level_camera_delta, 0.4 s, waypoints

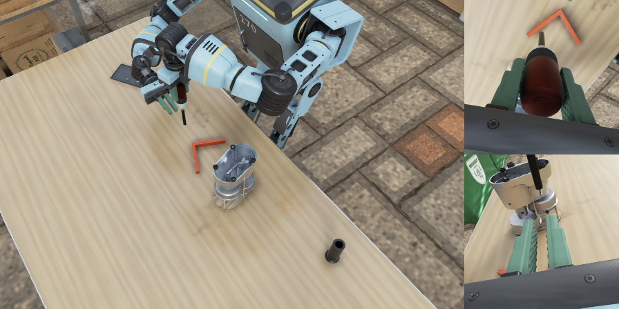R -207 1116 938, 59 19 -79, -80 0 -60, 12. L -157 953 868, 0 100 0, 62 0 78, 37. Base. Camera 1327, 0 83 56, 100 0 0

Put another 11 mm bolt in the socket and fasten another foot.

R457538574547512498498 L582495383500500500490 B500500500
